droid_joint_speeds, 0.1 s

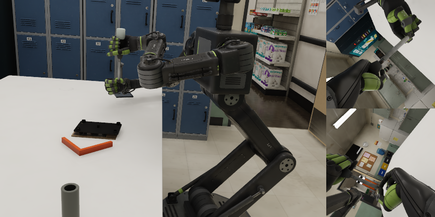R joints 15 42 -28 95 153 -47 -3, 437 -114 163, -29 91 29, 95 31 -1, 0, tips 17 40 106, 19 53 108, 7 45 64, -10 42 58, -22 41 52. L joints 76 -1 -78 111 -2 -98 -22, 495 -93 304, 92 40 -5, -38 90 19, 0, tips 35 -63 103, 20 -37 69, 6 -36 70, -9 -30 67, -21 -29 66. Torso joints 344. Base. Camera 553 1269 507, -22 -92 -31, -98 21 7

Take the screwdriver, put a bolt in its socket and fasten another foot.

[0.00, 0.00, 0.00, 0.00, 0.00, 0.00, 0.00, 1.00, 0.000, 0.000, 0.000, 0.000, 0.000, 0.000, 0.000, 0.000, 0.000, 0.000, 0.000, 0.000, 0.000, 0.000, 0.000, 0.00, 0.01, 0.00, -0.02, 0.00, 0.03, 0.00, 1.00, 0.000, 0.000, 0.000, 0.000, 0.000, 0.000, 0.000, 0.000, 0.000, 0.000, 0.000, 0.000, 0.000, 0.000, 0.000, 0.000, 0.000, 0.000, 0.00]
